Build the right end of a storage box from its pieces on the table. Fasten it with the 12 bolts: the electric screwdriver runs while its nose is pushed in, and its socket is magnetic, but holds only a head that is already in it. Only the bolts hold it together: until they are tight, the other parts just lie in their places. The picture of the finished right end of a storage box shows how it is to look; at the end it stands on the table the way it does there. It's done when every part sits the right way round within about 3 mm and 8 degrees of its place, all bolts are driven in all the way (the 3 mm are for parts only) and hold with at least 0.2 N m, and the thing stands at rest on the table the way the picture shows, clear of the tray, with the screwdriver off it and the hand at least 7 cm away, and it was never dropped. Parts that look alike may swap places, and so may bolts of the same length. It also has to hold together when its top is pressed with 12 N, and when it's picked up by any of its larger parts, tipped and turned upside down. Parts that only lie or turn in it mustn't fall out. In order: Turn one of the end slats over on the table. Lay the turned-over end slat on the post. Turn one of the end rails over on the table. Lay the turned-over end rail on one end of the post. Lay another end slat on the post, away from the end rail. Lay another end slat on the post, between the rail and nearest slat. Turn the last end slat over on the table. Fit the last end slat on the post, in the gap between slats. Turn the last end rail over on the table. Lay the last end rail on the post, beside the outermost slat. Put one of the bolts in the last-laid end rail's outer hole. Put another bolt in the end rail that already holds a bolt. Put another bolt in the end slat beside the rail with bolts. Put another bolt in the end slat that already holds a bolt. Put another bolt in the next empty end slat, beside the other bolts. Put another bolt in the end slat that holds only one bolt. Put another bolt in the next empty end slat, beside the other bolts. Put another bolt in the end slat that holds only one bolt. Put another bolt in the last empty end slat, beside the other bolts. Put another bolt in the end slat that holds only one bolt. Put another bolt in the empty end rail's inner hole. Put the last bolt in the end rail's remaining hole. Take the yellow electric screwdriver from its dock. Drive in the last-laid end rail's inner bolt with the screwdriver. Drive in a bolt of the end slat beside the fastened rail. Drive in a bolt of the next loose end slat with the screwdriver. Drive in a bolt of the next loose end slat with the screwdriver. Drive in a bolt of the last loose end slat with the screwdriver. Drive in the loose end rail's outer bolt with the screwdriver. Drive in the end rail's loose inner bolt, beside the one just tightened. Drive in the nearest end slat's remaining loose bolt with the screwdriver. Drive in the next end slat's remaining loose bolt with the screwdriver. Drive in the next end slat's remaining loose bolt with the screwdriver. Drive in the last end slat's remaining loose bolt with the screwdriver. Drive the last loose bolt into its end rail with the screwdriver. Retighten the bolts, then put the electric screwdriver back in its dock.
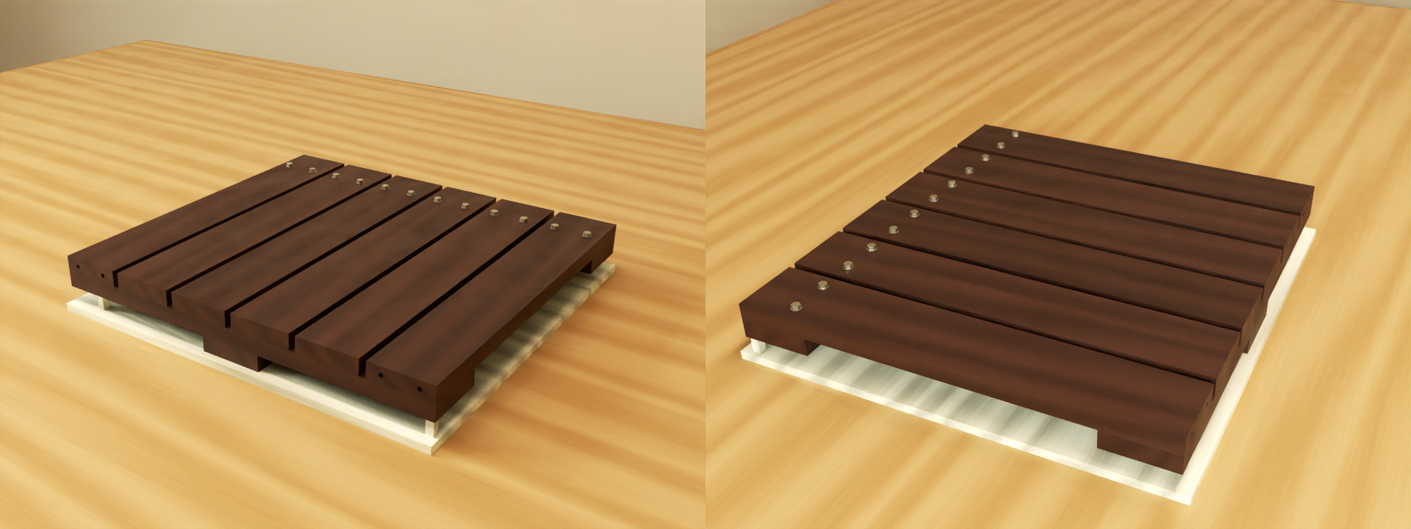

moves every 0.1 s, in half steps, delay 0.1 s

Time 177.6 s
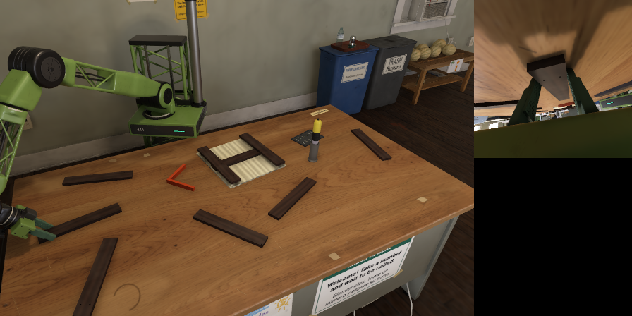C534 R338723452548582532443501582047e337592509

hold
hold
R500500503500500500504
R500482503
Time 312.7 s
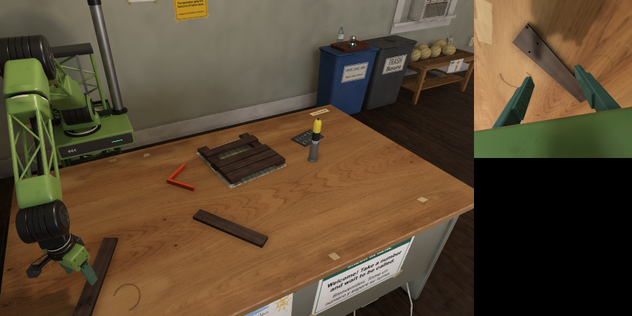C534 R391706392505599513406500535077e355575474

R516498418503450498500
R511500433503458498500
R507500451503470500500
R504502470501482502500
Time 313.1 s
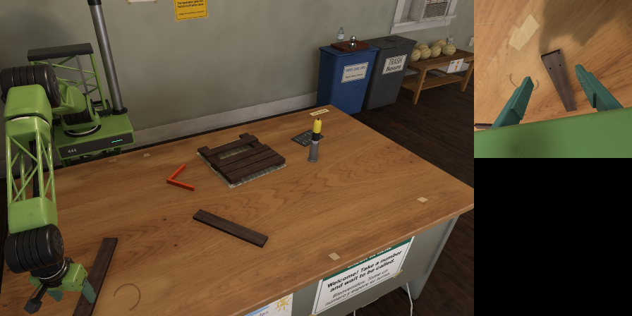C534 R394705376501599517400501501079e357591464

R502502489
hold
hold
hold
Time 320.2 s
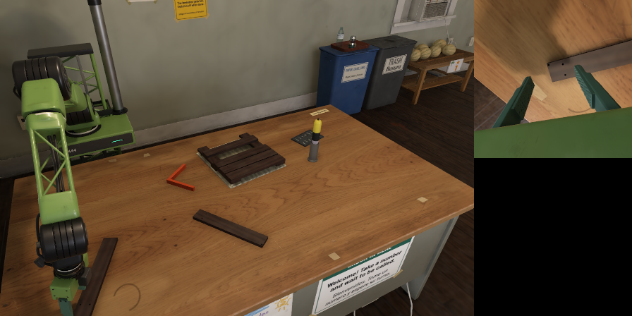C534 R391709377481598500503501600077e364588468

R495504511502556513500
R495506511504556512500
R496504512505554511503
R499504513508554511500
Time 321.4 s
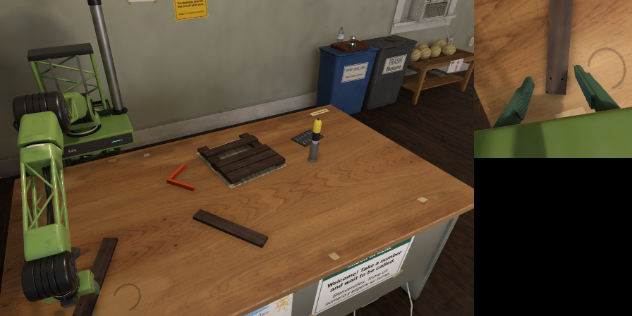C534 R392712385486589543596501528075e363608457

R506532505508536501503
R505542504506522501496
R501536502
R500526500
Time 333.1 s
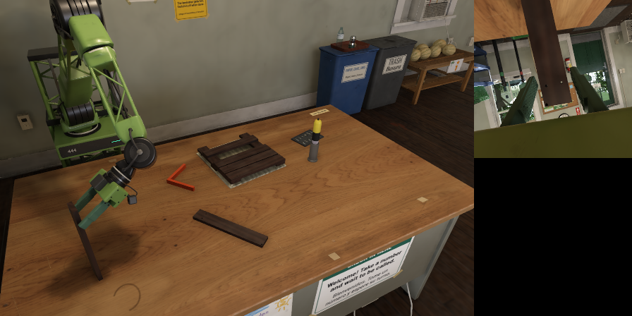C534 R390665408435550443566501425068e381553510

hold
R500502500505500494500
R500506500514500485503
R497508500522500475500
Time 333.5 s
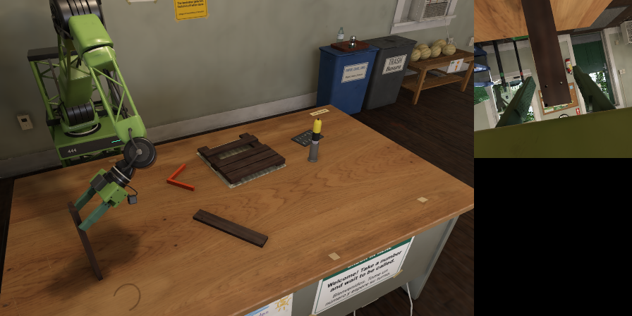C534 R391665408435552444566501425070e380552510

R499512498529500468500
R500512500535500463500
R501512502537500459504
R504510502536500457500
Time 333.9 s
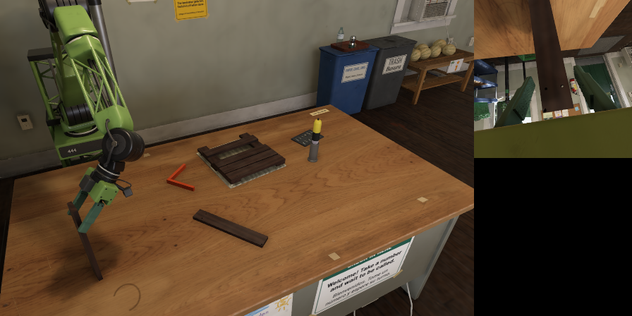C534 R390667408449575457566502425073e371547510

R504506502536498457500
R504506502536498460500
R502504503536500460500
R503504505537500459504
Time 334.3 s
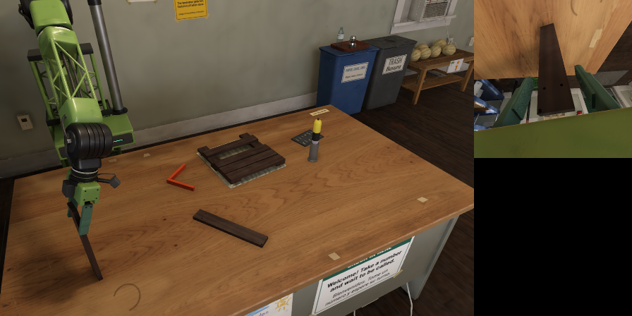C534 R391669409475595480567502426077e360545506

R503500505539500458500
R506500505539500458500
R506498505539500458500
R505496504538500456504
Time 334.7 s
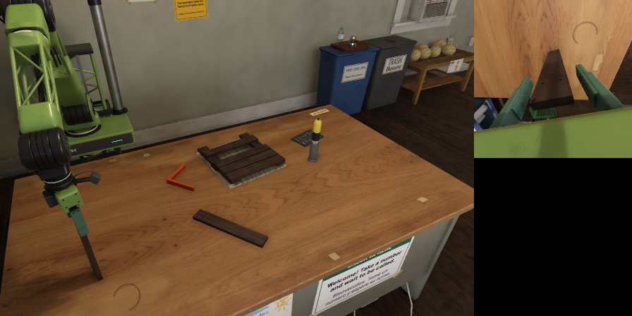C534 R392669410505600507567502426081e350548498

R505496504538500456500
R503494505539500458503
R502492503539498458500
R501490502537498459500
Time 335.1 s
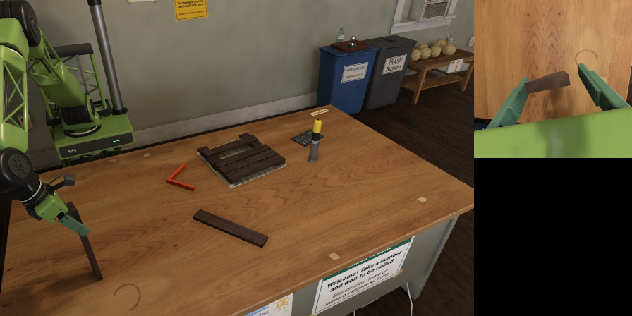C534 R393667410535588533568501426088e342556486

R501488502536500460500
R501490502530500466500
R500494503523500477500
R500496503512500486505
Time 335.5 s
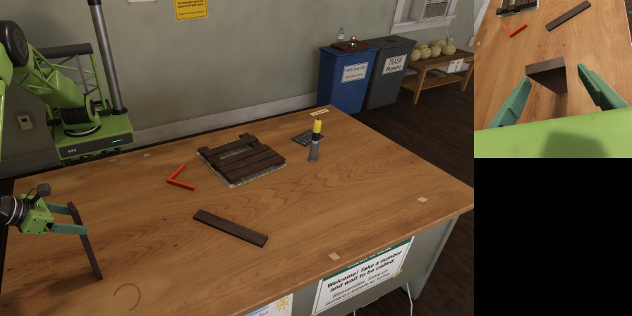C534 R393665410556564552568500427088e335566475

R498500501505500494500
hold
R500500500503500500497
hold
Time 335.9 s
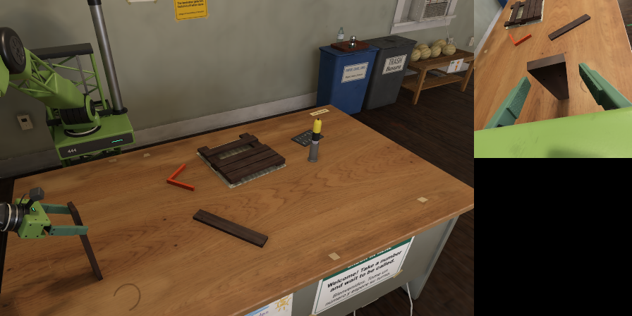C534 R393664411560558555568500427093e334569473

R500500500500500500500
R501500502
hold
hold
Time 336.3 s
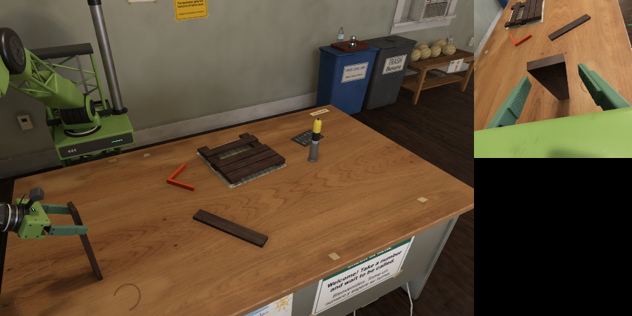C534 R393664411560558556568500427090e334569473

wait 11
R500500500500500500464
hold
R499500498
hold
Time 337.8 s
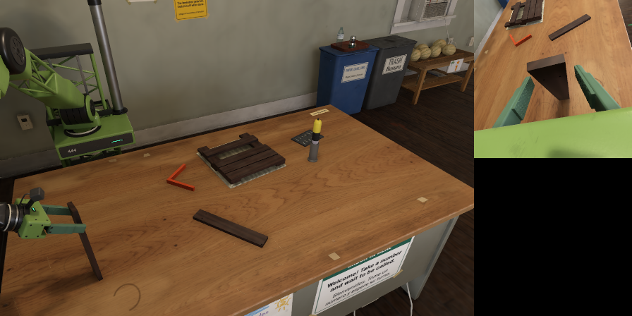C534 R393664411560558556568500427069e334569473

hold
hold
R500500500500500500460
R500500500500500500460
R500500500500500500460
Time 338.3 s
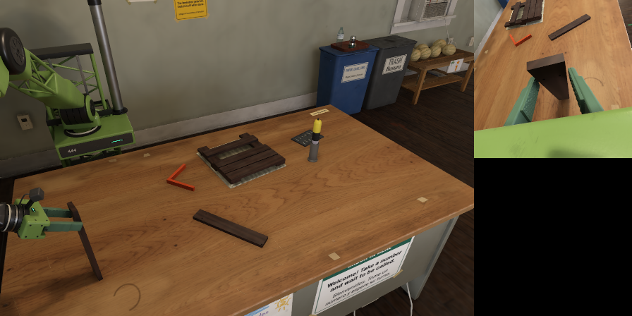C534 R393664410560558556568500427053e334569472

R500500500500500500490
R501498502498500501490
R506486505495500506490
R511474509488500514500
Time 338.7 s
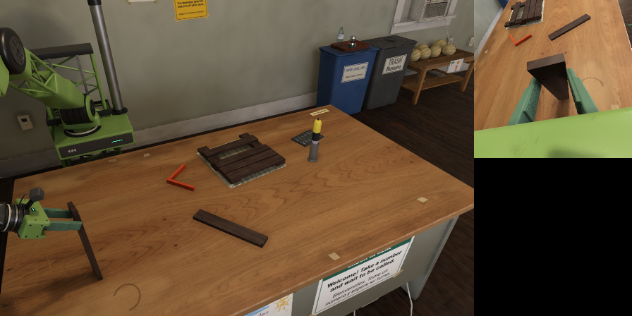C534 R393664411560558556568500427047e334569473

R519482516477498523500
R526502523470498534500
R528520526466500539500
R527530525464500540500
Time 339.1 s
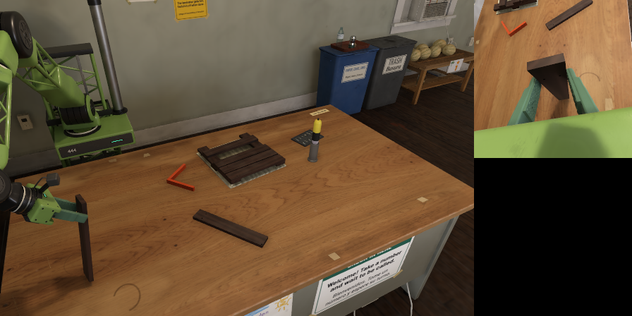C534 R397662414548575546569501427047e339559483

R525544522464500540500
R522556521463500541500
R519564521463500541500
R519568521463500538500
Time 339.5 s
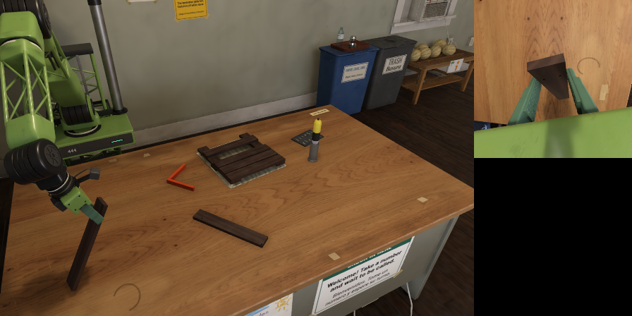C534 R402671419522595523568502427047e351550495

R519572516465500537500
R516572513467500536500
R514576510468500535500
R509578509471500532500
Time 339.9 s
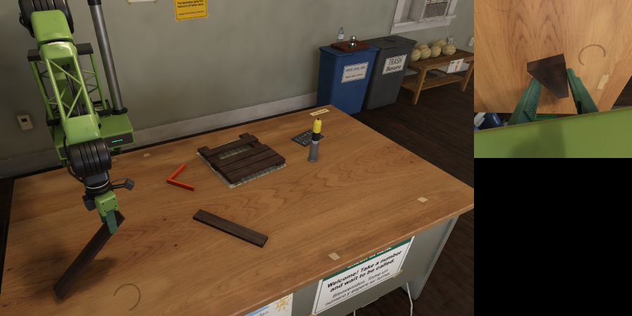C534 R406687422495600497568501426047e365550502

R507580507472500530500
R506578505472500530500
R506576505472500530500
R505576504475500527500
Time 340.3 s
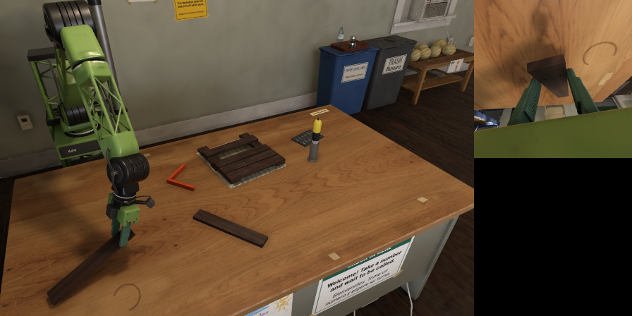C534 R408703424473593477567501426047e380559502

R504572502479500522500
R500558503486500518500
R500540503491500511500
R501520502
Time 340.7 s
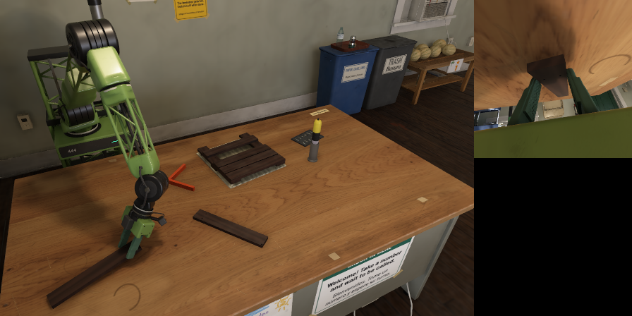C534 R409718424458583463567501426047e393571499

R500508500
hold
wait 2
R500502500
R498504501
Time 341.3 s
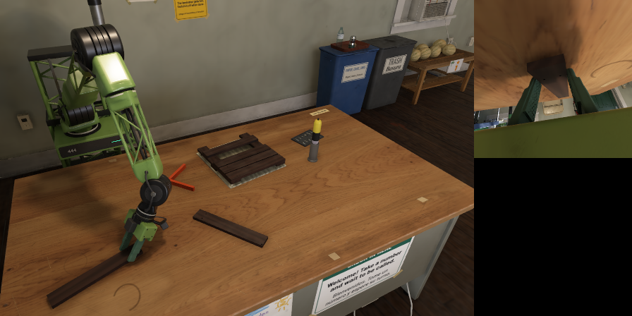C534 R409721425456581462567501426047e395574498

R498508501
R500508500
R500508500
R500506500
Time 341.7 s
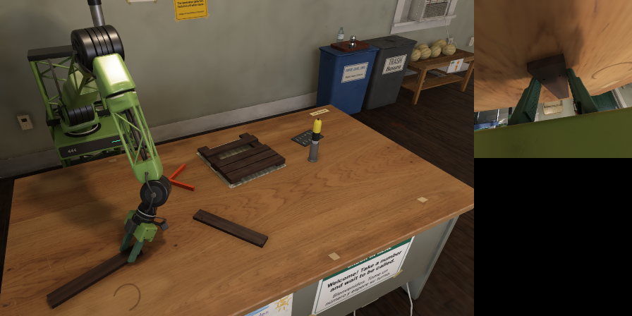C534 R409722425456581462567501426047e395574498

R498506501
R500506500
R500500500
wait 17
R500500500500500500515
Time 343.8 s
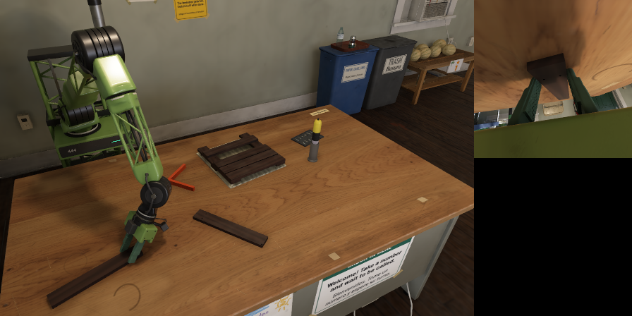C534 R409723425456581462567501426047e396575498

R500500500500500500511
hold
hold
R499492498500500500504
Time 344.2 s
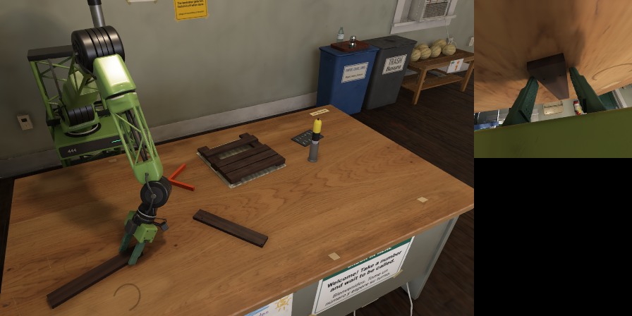C534 R409723425456581462567501426058e396575498

R499472498502500499500
R494458495507500493508
R481464484518500480500
R472478474528500470503
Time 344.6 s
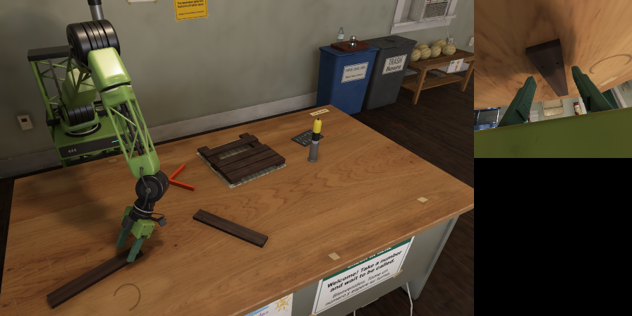C534 R408717424460585465567501426067e392570499

R470492472530500469500
R474504477527500469500
R475508476525500470500
R474510477526500472500
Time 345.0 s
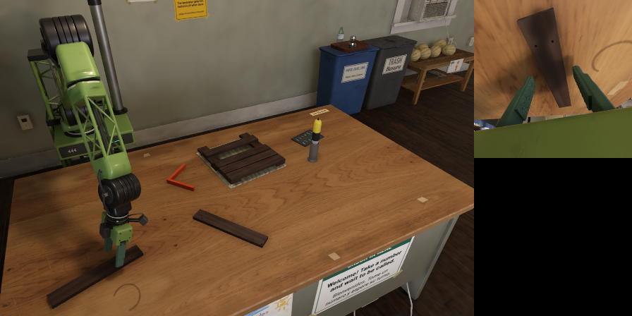C534 R402715418480597484568501426070e377566493

R475516478526500472500
R481522484520502476505
R490528493510500486500
R498526497504500495500
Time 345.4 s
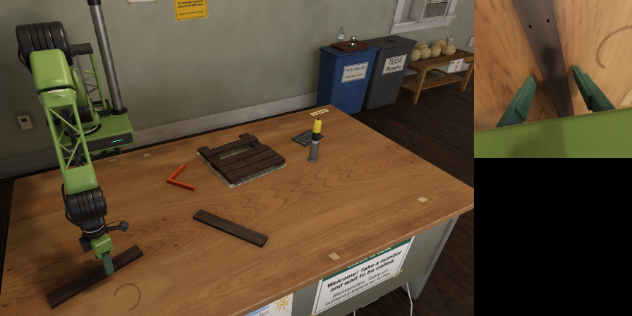C534 R397719414498600500567501426074e365568484

R500512500502500499497
hold
hold
hold
hold
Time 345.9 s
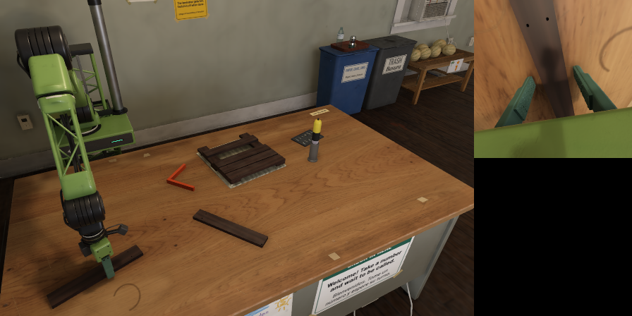C534 R397721414499600501568501426071e365570482

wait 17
R500502500500500500494
R500504500
R502506499500500500488
R502506499
hold
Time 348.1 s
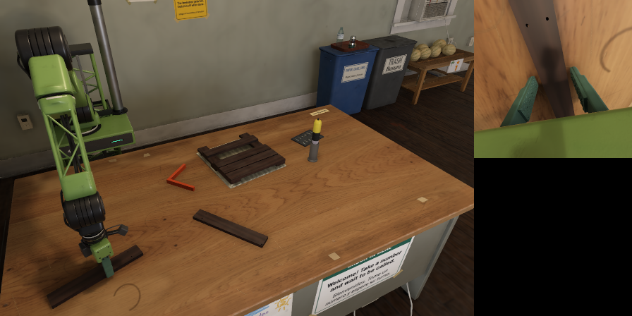C534 R397722414499600501568501426057e365571481

R500502500
R500502500500500500460
R500502500500500500460
R500500500500500500490
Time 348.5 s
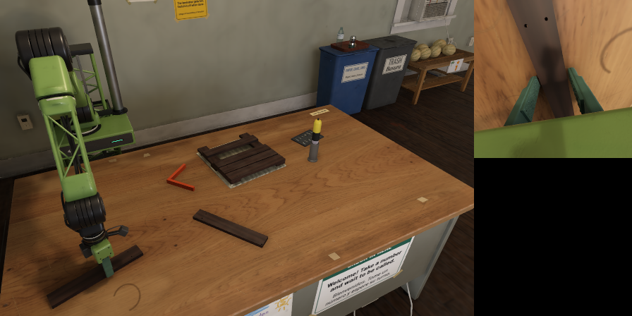C534 R397723414499600501568501426047e365571481

R500500500500500500490
R500496500500500500490
R500480500
R499460498
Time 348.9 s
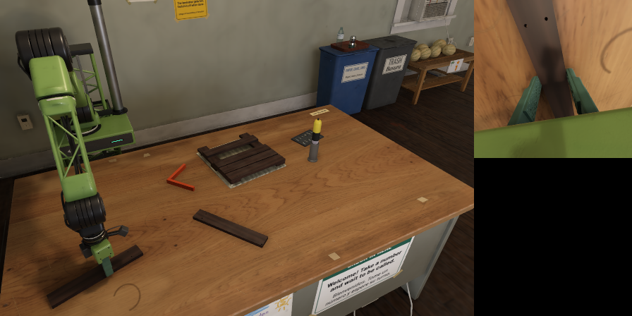C534 R397723414499600501568501426047e365571481

R498440501
R498432501
R498432501
R500440500
